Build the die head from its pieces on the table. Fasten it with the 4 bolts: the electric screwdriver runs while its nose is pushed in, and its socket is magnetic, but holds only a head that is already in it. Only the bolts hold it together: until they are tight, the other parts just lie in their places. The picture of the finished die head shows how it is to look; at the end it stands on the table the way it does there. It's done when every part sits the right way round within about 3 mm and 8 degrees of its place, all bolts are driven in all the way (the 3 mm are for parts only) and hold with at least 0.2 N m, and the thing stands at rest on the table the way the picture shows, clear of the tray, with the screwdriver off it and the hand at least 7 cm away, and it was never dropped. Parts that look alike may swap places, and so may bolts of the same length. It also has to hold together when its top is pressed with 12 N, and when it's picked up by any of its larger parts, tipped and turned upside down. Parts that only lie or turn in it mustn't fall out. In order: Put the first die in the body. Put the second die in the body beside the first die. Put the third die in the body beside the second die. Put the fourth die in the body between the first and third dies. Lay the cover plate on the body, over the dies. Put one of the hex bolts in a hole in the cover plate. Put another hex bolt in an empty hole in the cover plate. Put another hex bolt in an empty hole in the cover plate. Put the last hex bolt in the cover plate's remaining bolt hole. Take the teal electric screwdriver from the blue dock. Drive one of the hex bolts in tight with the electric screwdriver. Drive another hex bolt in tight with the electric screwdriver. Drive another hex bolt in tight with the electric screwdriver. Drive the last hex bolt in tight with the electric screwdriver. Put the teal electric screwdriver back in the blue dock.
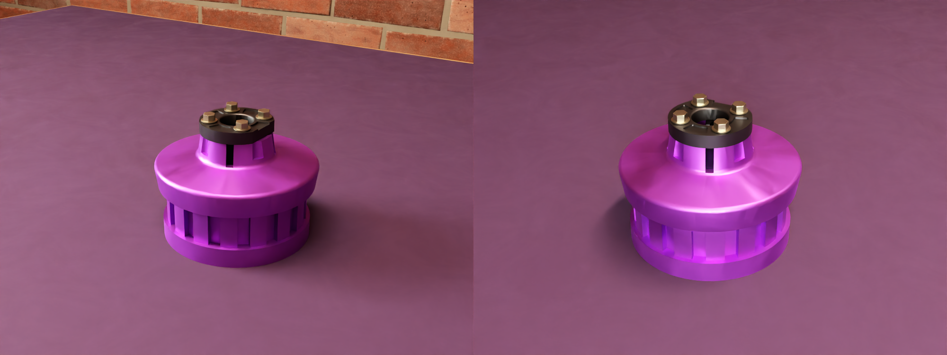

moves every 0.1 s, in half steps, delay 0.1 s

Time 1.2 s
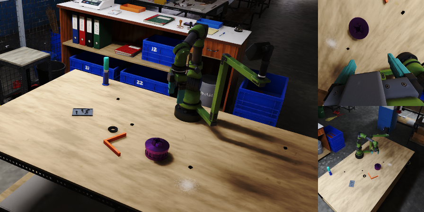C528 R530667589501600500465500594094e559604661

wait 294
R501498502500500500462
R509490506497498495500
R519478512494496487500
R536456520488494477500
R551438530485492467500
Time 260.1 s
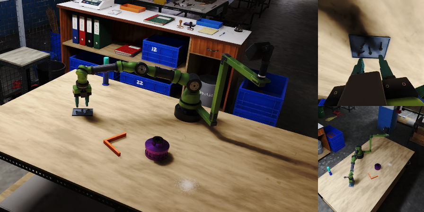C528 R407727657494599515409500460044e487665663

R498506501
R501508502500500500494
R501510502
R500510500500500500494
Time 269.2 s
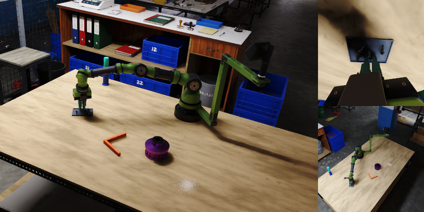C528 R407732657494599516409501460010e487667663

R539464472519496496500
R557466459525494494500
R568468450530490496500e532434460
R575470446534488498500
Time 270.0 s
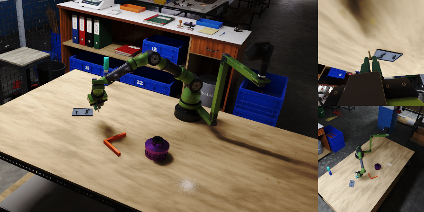C528 R433718638488583554415519451010e500641647

R572474442532480518500
R571474440530478522500
R569474440526476524500e557474456
R568474438523474526500
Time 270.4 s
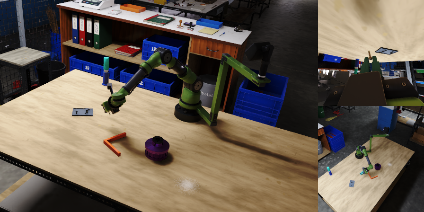C528 R449712626466565568421519442010e513633635

R569476437519470528500
R570480434516468530500
R570482434512466532500
R571484431508462533500
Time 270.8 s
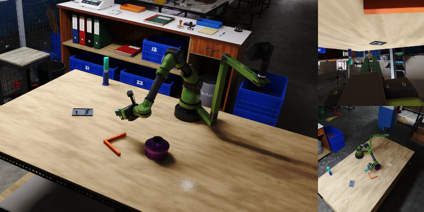C528 R464707612438545564433511427010e527629626

R571486429504460530500e554494474
R573486428501458529500
R575488427497454530500
R577488426493452527500
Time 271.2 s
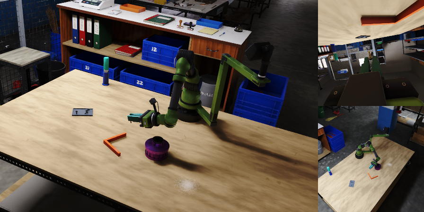C528 R480703596412525540458499409010e540627620

R578488425491452524500e542502484
R577490423490450522500e521508488
R577494423488448519500e513510487
R577496423486446515500e513510487
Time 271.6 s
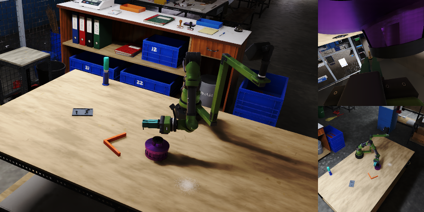C528 R497701579400509503496488401010e549628616

R569502433486452511500
R556510450488462507500e516516483
R535514469494474506500
R515518486498488504500e494518487
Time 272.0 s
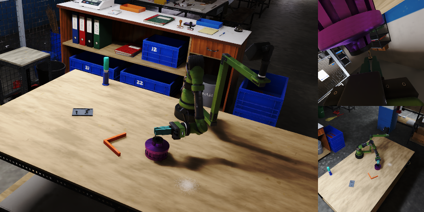C528 R511702566405501470529479407010e553630613

R504514495
R500508500500500500500
hold
hold
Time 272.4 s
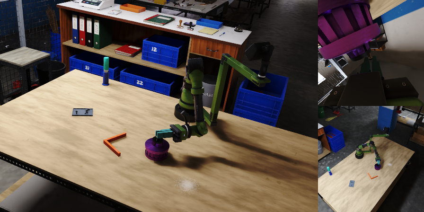C528 R512705565406499467533479408010e552633610

R498500501
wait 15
R503502501499500498500
R507506500497500499500
R505508501497500499500
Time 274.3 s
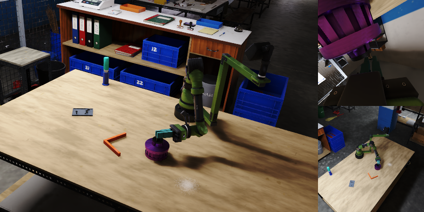C528 R512705565406500467532479408010e552633610

hold
R499504503
hold
hold
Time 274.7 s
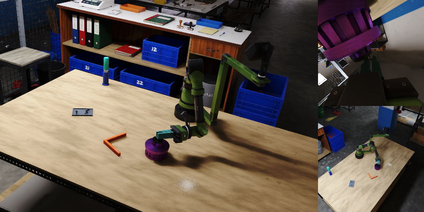C528 R513706565406500467532477408010e552634610

R499500503
R501500502508500502500
R502502499520500506500
R501502495525500511500
R503504493527502509500e500506496
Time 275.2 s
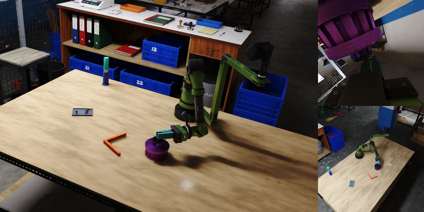C528 R513706565406500466533484407011e553634610

R502504496520502506500
hold
R500500500
hold
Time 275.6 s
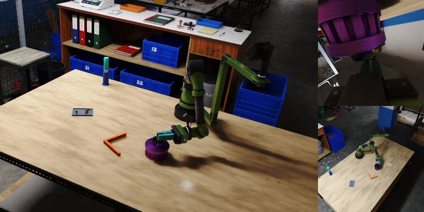C528 R513707564406499467533498406010e553635609

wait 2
R500504500
R500508500
R500508500
R501508502
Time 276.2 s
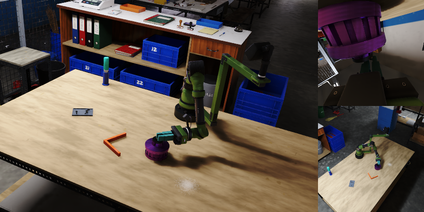C528 R513708564406499467533498406010e553636608

R501508502
R501506502500500500514
R501502502500500500506
hold
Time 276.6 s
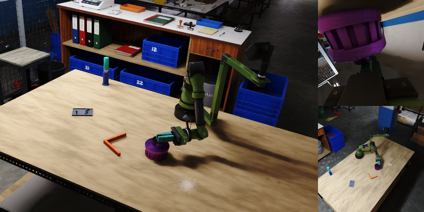C528 R513709564406499467533498406010e554637607

hold
R500500500
hold
hold
hold
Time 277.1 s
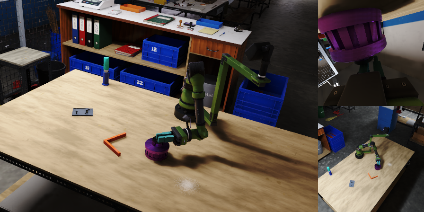C528 R513709564406499467533498406016e554637607

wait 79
R503494501
R504488502
R502476508499502498500
R495464515495508496527
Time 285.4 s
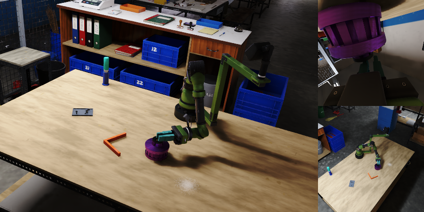C528 R514707565406499467533498406016e554636608

R476456531488518491500e479464534
R461454547481526488500
R446454558476532487500
R437456566473536486500
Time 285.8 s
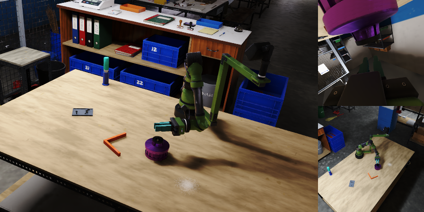C528 R508697573402504481518486403023e550628615

R435460570472538484500
R433464571471540483500e462466561
R432468569470542481500
R432472569470542481500
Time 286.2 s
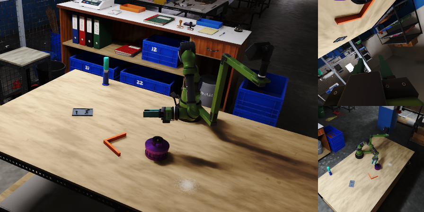C528 R492688590402517512482462409043e541618631

R434478568471542483500
R434484568470542481500
R432490569470542481500
R430496570470542481500
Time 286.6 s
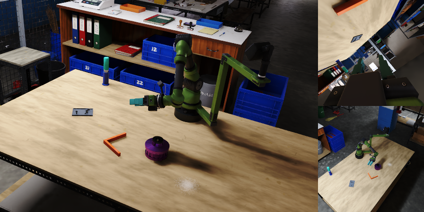C528 R479685603412534533453449428043e538614640

R432504569468542482500e469498542
R434510568468544482500
R433516566470544481500
R434520565470542481500
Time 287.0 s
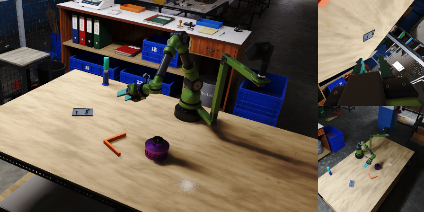C528 R464686618433555549426444462043e531613650

R437526566468540482500
R439532565468540482500
R441536561470542481500
R441540557471540483500
